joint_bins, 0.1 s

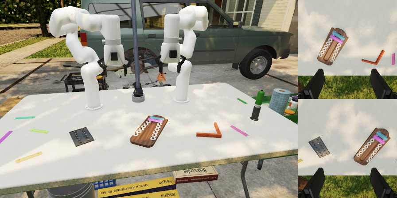R joints 62 -29 -24 125 -12 82 -138, 359 -155 1086, 0 0 -100, 0 100 0, 89. L joints 44 -23 -9 122 -4 80 -144, 367 136 1089, 0 0 -100, 0 100 0, 89. Camera 1308 -144 1360, -90 16 -41, 17 99 0

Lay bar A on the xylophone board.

128 128 128 128 128 128 128 255 128 128 128 128 128 128 129 255
